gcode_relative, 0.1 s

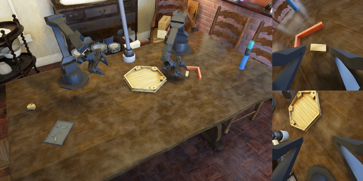R 308 -308 954, -2 53 -84, 70 -59 -39, 66. L 403 243 808, 25 75 -61, 61 -61 -50, 51. Camera 1238 -594 1619, -66 35 -66, 47 88 0

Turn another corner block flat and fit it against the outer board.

T2 G91 G1 X0.5 Y3.4 Z-4.2 A0.0 B0.0 C0.0 S51.1
